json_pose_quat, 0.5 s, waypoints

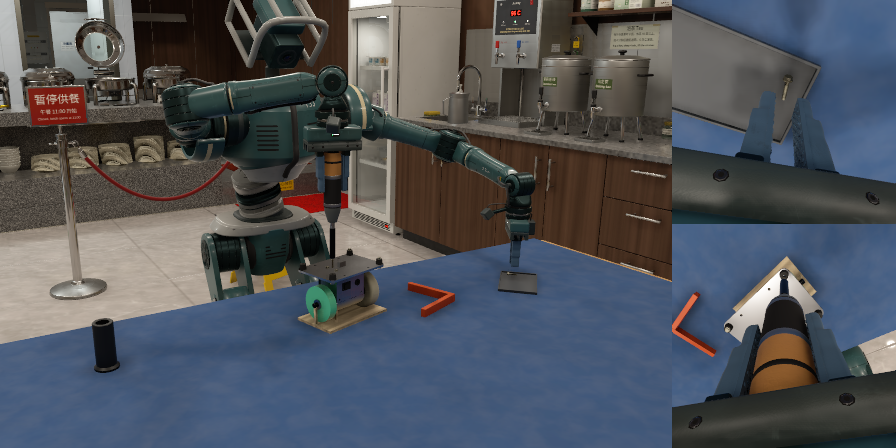R 495 -83 325, 0 0 -100, -26 -97 0, 37. L 431 511 45, 0 0 -100, -79 61 0, 16. Base. Camera 1632 -723 590, -84 48 -26, 50 87 -1
{"right": {"position": [0.495, -0.083, 0.325], "rotation": [0.002, 0.991, -0.130, -0.001], "gripper": 0.037}, "left": {"position": [0.431, 0.511, 0.045], "rotation": [0.002, 0.441, -0.897, 0.001], "gripper": 0.016}, "base": [0.000, 0.000, 0.000]}

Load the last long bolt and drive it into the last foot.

{"right": {"rotation": [0.002, 0.991, -0.130, 0.000], "gripper": 0.031}, "left": {"position": [0.432, 0.511, 0.042], "rotation": [0.001, 0.442, -0.897, 0.002], "gripper": 0.010}}
